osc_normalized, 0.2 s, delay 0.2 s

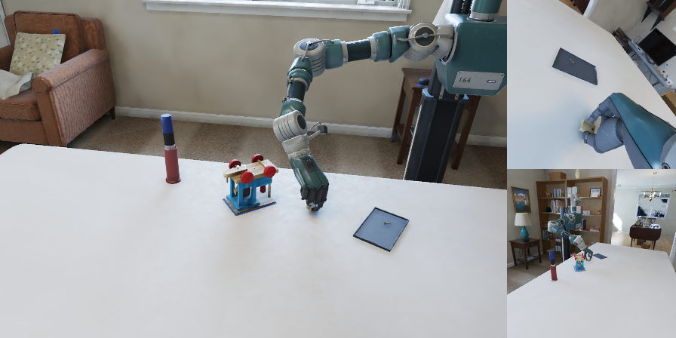R 482 -453 19, 1 1 -100, 76 65 1, 6, tips 15 31 124, 15 61 126, 7 45 63, -10 43 56, -22 42 51. Base. Camera 1397 -486 662, -85 -13 -51, -15 99 1

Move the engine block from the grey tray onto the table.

[-0.001, -0.002, -0.005, 0.000, 0.000, 0.000, 1.00, 0.000, 0.000, 0.000, 0.000, 0.000, 0.000, 0.000, 0.000, 0.000, 0.000, 0.000, 0.000, 0.000, 0.000, 0.000, 0.000, 0.000, 0.000]
